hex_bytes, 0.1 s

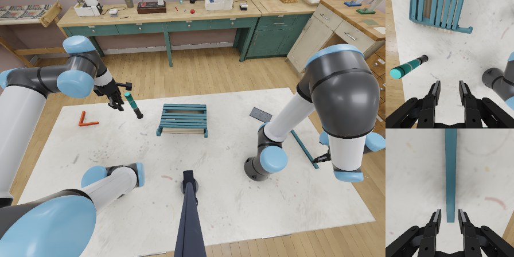R 757 794 236, 1 100 0, 98 -1 22, 34. L -359 518 436, 0 100 0, 21 0 -98, 36. Camera 847, 0 87 50, 100 0 0

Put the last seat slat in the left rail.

8058088278047F17F19B780080080080080080092B
